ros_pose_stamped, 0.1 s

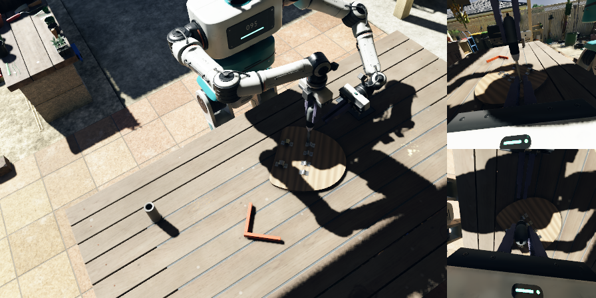R 449 56 188, 0 -1 -100, 100 -1 0, 31. L 437 148 88, -1 -97 -25, -100 1 0, 10. Base. Camera 1113 -584 1287, -54 21 -81, 51 85 -12
right_pose: {position: {x: 0.4486, y: 0.0558, z: 0.1876}, orientation: {x: 0.712, y: 0.703, z: -0.004, w: 0.000}}
right_gripper: {position: 0.0314}
left_pose: {position: {x: 0.4375, y: 0.1480, z: 0.0877}, orientation: {x: 0.557, y: -0.561, z: 0.432, w: 0.435}}
left_gripper: {position: 0.0096}
base: {forward: 0.0000, left: 0.0000, turn_left: 0.000}

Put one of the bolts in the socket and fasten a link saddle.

right_pose: {position: {x: 0.4487, y: 0.0558, z: 0.1859}, orientation: {x: 0.712, y: 0.702, z: -0.004, w: 0.000}}
right_gripper: {position: 0.0218}
left_pose: {position: {x: 0.4373, y: 0.1480, z: 0.0878}, orientation: {x: 0.556, y: -0.560, z: 0.433, w: 0.435}}
left_gripper: {position: 0.0098}
base: {forward: -0.0001, left: 0.0000, turn_left: 0.000}
